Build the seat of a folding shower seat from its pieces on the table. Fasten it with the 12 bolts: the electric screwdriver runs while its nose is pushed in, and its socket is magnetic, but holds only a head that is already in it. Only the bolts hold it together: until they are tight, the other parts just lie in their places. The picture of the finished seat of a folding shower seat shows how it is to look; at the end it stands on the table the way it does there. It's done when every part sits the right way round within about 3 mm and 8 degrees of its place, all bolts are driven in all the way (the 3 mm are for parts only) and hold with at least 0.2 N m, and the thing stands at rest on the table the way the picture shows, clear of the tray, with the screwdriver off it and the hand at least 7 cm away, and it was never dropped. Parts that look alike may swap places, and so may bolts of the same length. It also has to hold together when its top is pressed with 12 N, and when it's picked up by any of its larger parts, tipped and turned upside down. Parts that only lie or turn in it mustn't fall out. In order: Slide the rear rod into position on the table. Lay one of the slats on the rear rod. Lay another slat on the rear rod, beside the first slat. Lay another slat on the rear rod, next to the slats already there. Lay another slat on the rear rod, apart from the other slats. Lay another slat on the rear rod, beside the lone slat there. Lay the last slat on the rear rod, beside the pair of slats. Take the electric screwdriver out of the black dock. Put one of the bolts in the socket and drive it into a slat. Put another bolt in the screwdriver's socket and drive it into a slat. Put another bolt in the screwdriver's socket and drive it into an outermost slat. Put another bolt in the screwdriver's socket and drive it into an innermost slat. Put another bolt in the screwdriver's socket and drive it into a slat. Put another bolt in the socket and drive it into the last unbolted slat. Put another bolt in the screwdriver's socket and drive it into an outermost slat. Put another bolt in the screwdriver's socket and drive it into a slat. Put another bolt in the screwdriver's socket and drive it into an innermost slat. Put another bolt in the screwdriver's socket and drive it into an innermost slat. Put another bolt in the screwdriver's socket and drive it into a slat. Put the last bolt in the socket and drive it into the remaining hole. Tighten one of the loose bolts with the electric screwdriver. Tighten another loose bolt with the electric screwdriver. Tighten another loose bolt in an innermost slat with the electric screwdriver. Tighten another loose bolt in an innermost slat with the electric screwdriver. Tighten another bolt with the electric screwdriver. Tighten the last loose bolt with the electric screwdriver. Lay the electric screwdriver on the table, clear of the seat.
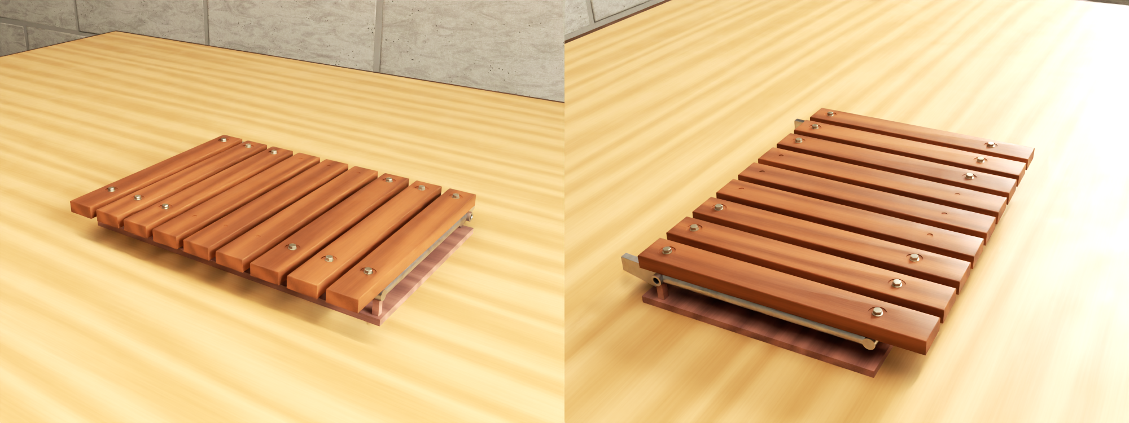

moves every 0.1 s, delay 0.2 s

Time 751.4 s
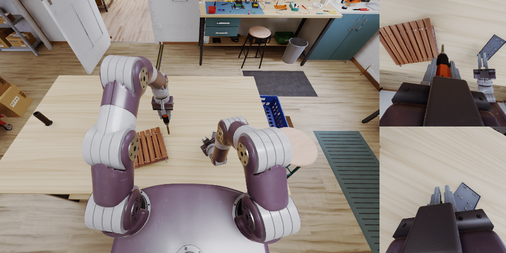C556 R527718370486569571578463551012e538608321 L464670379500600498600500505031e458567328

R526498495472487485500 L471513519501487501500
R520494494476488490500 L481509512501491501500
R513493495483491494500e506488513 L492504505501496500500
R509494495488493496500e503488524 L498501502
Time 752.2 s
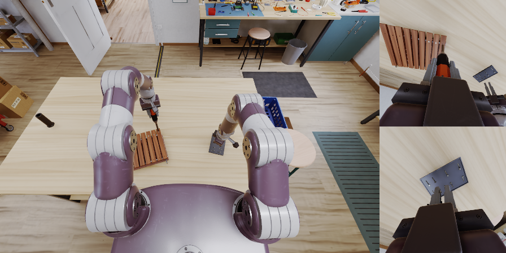C556 R544719367499598518548484587012e545596335 L448682389500600498595501531031e450581335

R505505493489492499500
R503511496493496499500
R502512498497498500500
R501509498
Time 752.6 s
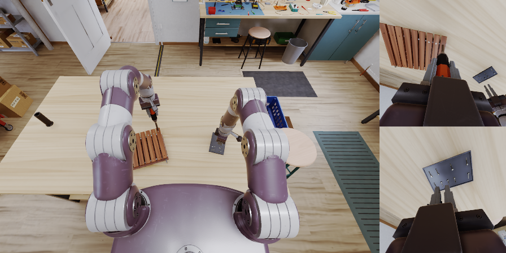C556 R546720365500600501537499593012e546599337 L448681390500600499595501531031e450580335

R500505498
hold
hold
hold
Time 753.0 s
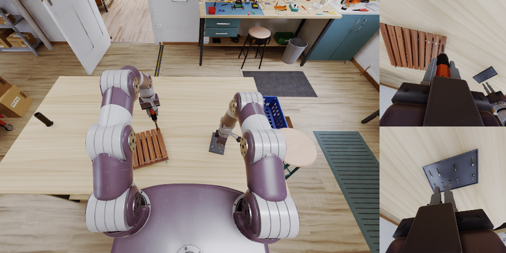C556 R547724364500600499536501593012e547602337 L448681390500600499595501531031e450580335

hold
hold
L500498499
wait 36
L501499498
L501500497
L501501497
L501501497
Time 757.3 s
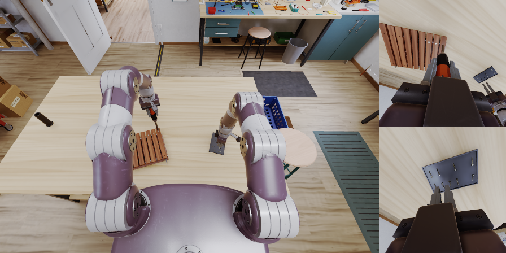C556 R547724365500600500536500593012e547602337 L448682389500600499595501531031e450580335

L500501498
L500501499
L500501499
L500500499
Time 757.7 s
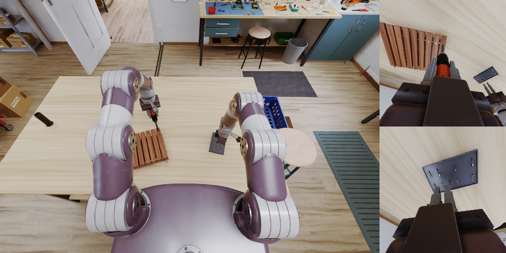C556 R547724365500600500536500593012e547602337 L448683389500600499595501531031e450581335

L500499499
L501499499
L501500498
L500500498
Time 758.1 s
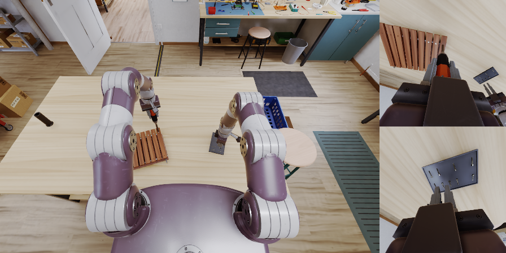C556 R547724365500600500536500593012e547602337 L448684389500600499595501531031e450582336

L500500499
L501501499
L501501499
L501501499
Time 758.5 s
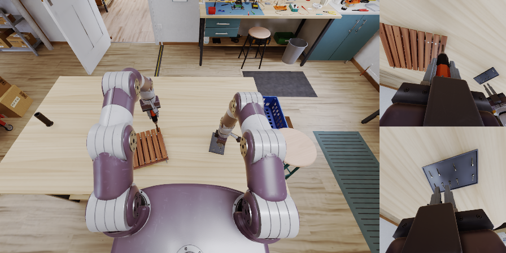C556 R547724365500600500536500593012e547602337 L449685389500600499595501531031e450583336

L500500498
L500498499
L500498499
hold
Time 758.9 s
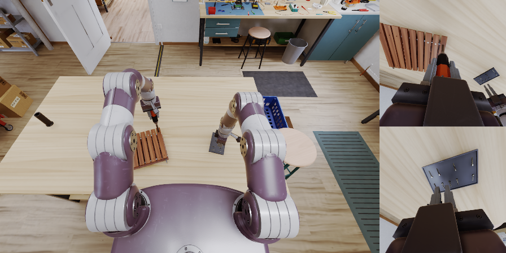C556 R547724365500600500536500593012e547602337 L449686389500600499595500531031e450583336

hold
hold
hold
hold
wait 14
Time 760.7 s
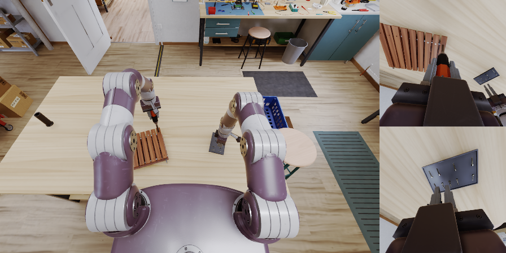C556 R547724365500600500536500593012e547602337 L449686389500600499595501531031e450583336

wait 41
R501500499500500500497
R503504497499498497505 L499498499
R506509496498496494500
R510514495497494491500 L499498498
R512517495497493489500
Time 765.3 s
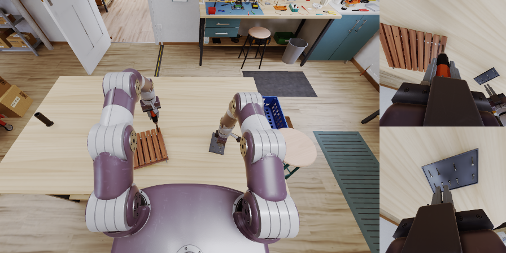C556 R547725364502600499535501594007e546603337 L448686389500600499595501531031e450583336

R509515495498495492500 L501498497
R504511497500498495500
R501508499 L502498498
R500506499
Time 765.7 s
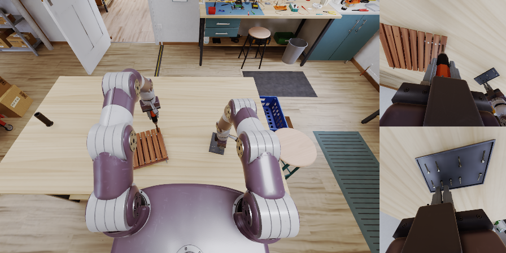C556 R552732362516599495527501596007e544612337 L448686389500600499595500531031e450582336

R500504499500500500500 L501498499
R500503499 L501498500
hold
L499498500
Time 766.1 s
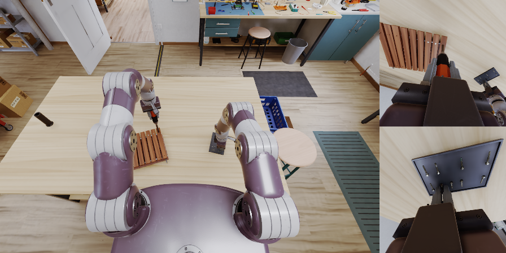C556 R552735363517598495527500596007e543615338 L449686389500600499595501531031e450583336

hold
L499498499
L499498498
L500499497
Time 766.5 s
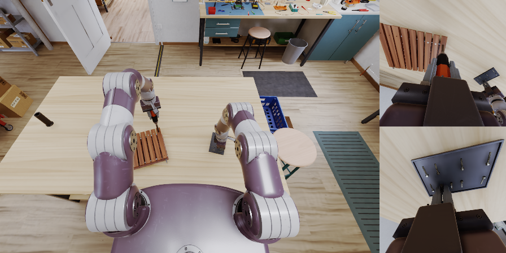C556 R552736363517598495527500596007e543615338 L449686389500600498595500531031e450583336

hold
hold
L501500499
L502500499
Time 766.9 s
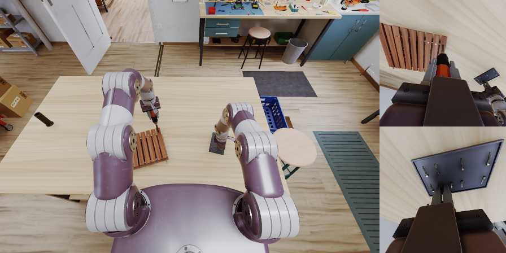C556 R552736363517598495527500596007e543615338 L448686389500600499595500531031e450583336

L501501498
L500501499
hold
L500502499
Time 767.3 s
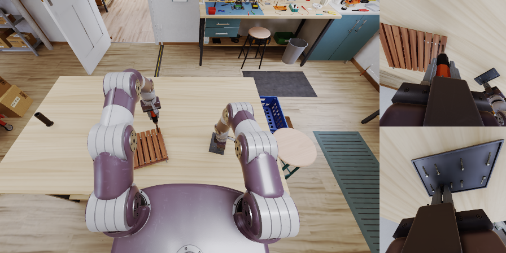C556 R552736363517598495527500596007e543615338 L449686389499600499595501531031e450583336

hold
hold
hold
L500501498
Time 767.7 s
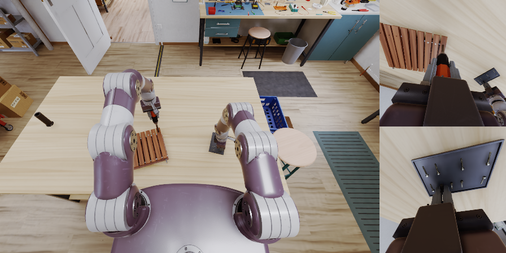C556 R552736363517598495527500596007e543615338 L449686389500600499595501531031e450583337

hold
hold
L500502499
hold
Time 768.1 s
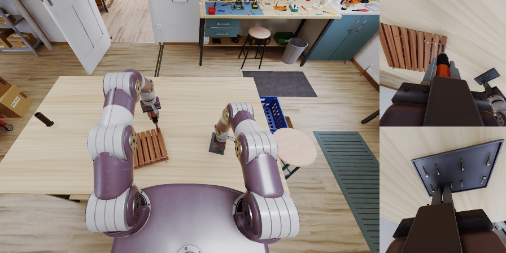C556 R552736363517598495527500596007e543615338 L449686389500600499595501531031e450583336

hold
hold
hold
L500502499
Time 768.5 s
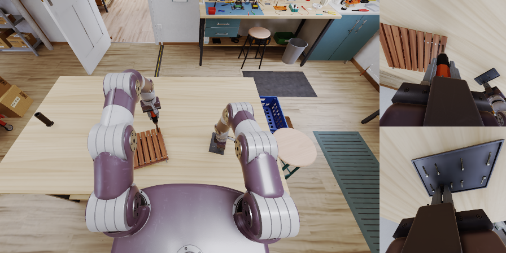C556 R552736363517598495527500596007e543615338 L449686389500600499595501531031e450584337

hold
hold
L500502499
hold
